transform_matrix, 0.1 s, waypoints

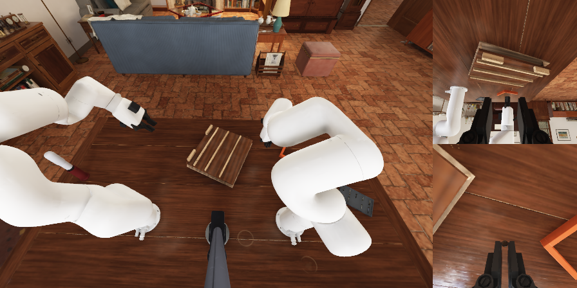R 432 -266 103, 2 -4 -100, 28 -96 4, 7. L 414 328 250, 0 -64 -77, 100 0 0, 30. Camera -87 2 799, 59 2 -81, 3 -100 0
right matrix: 0.959 0.281 0.016 0.432 0.282 -0.959 -0.042 -0.266 0.003 0.044 -0.999 0.103; gripper: 0.007
left matrix: -0.002 1.000 -0.003 0.414 0.767 -0.001 -0.641 0.328 -0.641 -0.004 -0.767 0.250; gripper: 0.030

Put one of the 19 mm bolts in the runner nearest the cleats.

right matrix: 0.900 0.434 0.039 0.432 0.435 -0.900 -0.018 -0.169 0.028 0.033 -0.999 0.108
left matrix: 0.000 1.000 -0.004 0.414 0.770 -0.002 -0.639 0.328 -0.639 -0.003 -0.770 0.250
